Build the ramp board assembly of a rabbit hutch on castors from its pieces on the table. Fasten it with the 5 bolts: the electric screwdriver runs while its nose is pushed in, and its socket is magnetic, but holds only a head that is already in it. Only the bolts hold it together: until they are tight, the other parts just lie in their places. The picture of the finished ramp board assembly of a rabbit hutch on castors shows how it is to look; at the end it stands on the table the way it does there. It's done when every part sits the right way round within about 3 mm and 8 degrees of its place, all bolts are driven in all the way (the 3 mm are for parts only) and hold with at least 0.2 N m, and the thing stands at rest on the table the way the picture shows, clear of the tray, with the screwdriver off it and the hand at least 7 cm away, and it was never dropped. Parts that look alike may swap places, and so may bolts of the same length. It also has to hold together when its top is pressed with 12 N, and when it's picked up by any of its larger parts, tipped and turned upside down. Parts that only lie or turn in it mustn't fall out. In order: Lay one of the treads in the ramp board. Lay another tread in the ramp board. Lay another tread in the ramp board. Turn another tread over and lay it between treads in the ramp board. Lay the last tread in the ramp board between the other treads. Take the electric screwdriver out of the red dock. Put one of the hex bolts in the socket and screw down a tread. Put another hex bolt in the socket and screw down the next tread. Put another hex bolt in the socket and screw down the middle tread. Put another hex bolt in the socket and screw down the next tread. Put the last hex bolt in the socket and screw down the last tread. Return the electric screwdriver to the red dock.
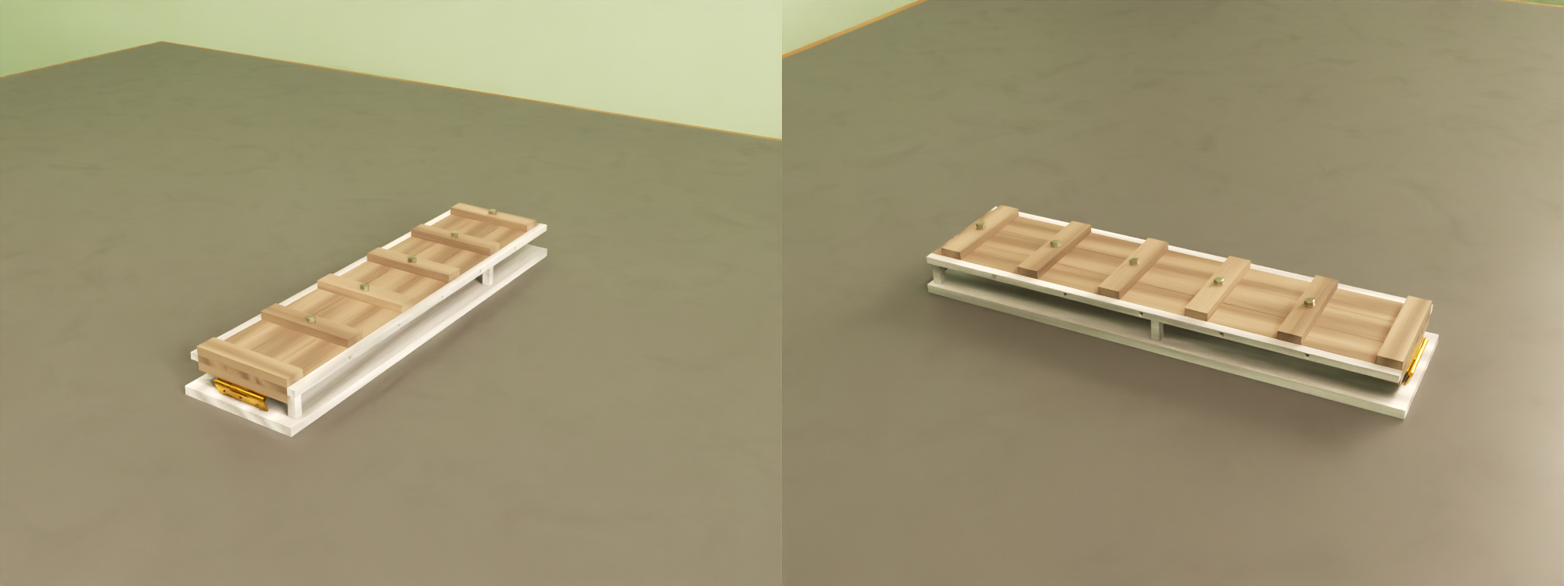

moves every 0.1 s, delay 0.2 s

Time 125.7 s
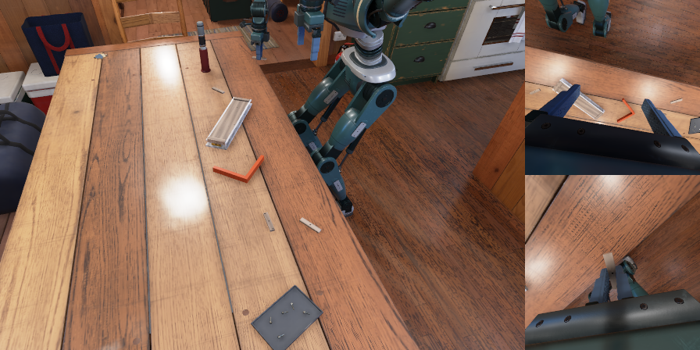C544 R497686641499600498528503596014e511598709 L536623520499600500525500403110e603563486

B517529500
B518532500
B519534500
B520536500
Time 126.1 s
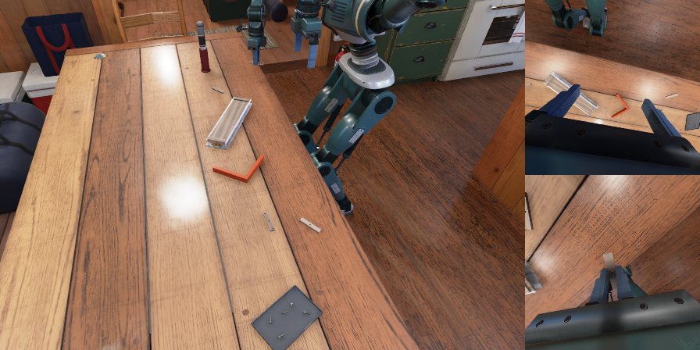C544 R493686628499600498528502596014e507598696 L533623506499600500525500403110e600563474

B522537500
B522537500
B522538500
B522539500
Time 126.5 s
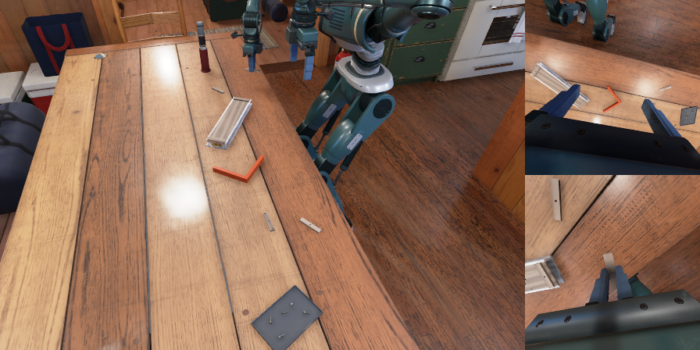C544 R488686610499600498528502596014e503598679 L528624489499600500525500403110e596563456

B522539500
B522538500
B521536500
B520534500
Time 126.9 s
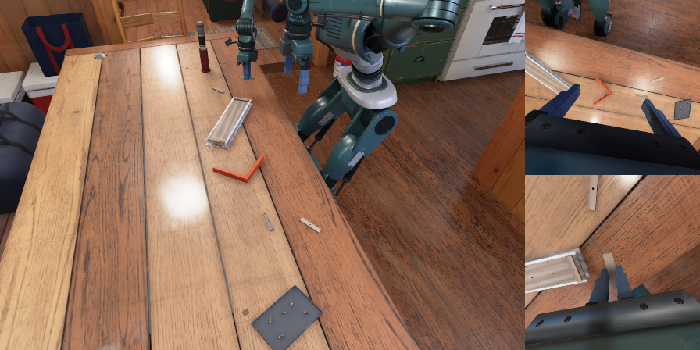C544 R483686591499600498528502596014e498598661 L523624470499600500525500403110e591563438

B518532500
B518531500
B516528500
B515526500
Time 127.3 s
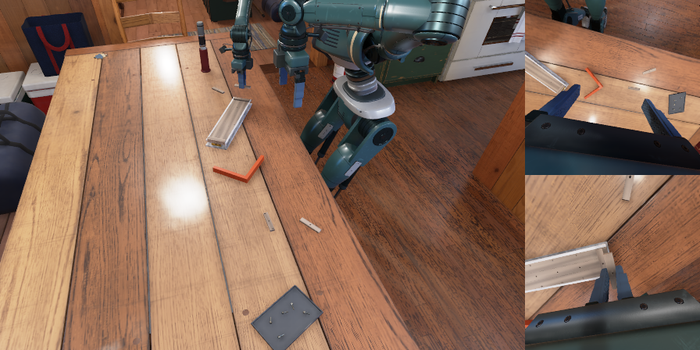C544 R479686575499600498528502596014e493598644 L519624454499600500525500403110e586563421

B513523500
B511519500
B508515500
B506511500
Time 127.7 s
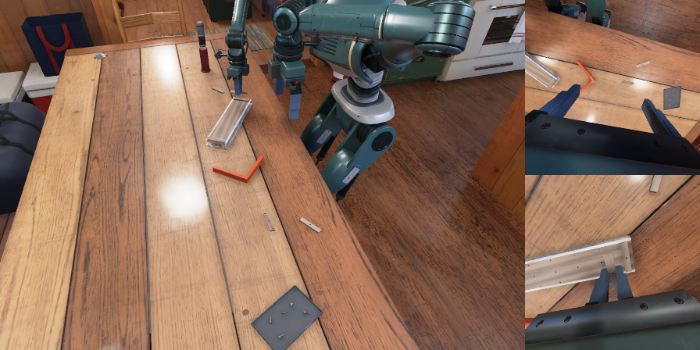C544 R476686563499600498528502596014e490598631 L515624441499600500525500403110e583563408

B504507500
hold
hold
hold
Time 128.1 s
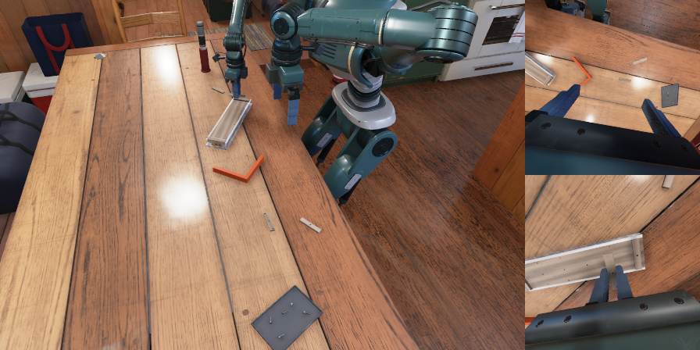C544 R474686558499600498528502596014e488598625 L514624437499600500525500403110e581563402

hold
hold
hold
hold
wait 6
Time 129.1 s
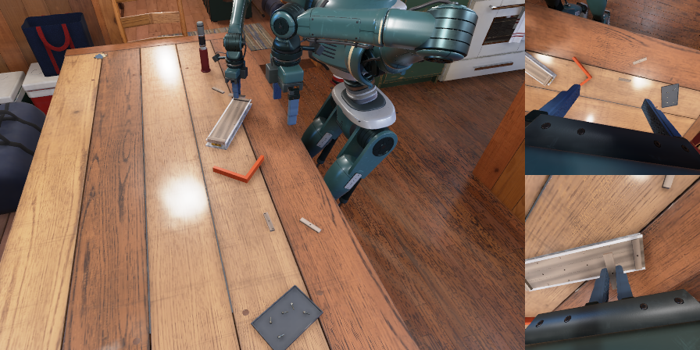C544 R475686558499600498528502596014e488598625 L514624437499600500525500403110e581563402

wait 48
R498500494
R496500487
R493501476
R490504466
R492514470
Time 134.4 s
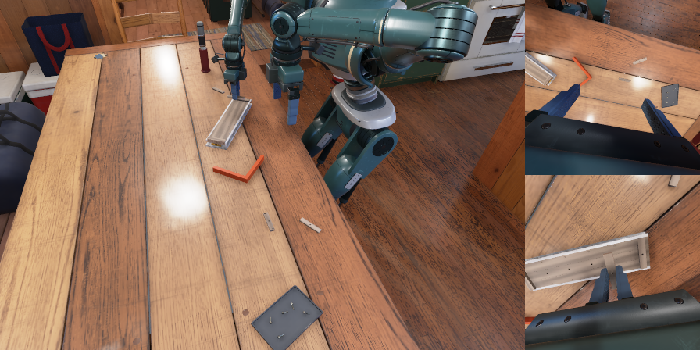C544 R473686555499600498528502596014e487599623 L514624437499600500525500403110e581563402

R496524483
R498525494
R499520499
R500511501e498503496
